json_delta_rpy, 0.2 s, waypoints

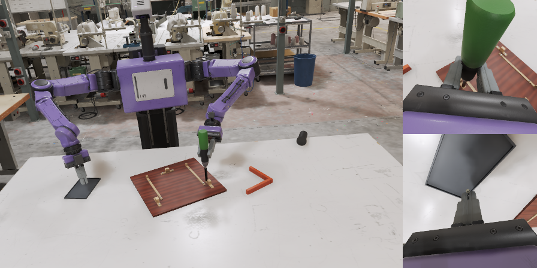R 551 -350 814, 31 14 -94, -42 91 0, 2. L 639 144 900, 76 -43 -49, -50 -87 0, 31. Base. Camera 1825 -63 1562, -89 15 -43, 20 98 -7

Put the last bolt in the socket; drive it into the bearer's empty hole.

{"right": {"position": {"x": 3.4, "y": 23.2, "z": 15.7}, "rotation": {"roll": 1.8, "pitch": 3.5, "yaw": -5.3}, "grip": 0.00}, "left": {"position": {"x": 0.4, "y": 0.3, "z": -4.7}, "rotation": {"roll": 0.1, "pitch": 0.3, "yaw": 0.0}, "grip": 0.00}}
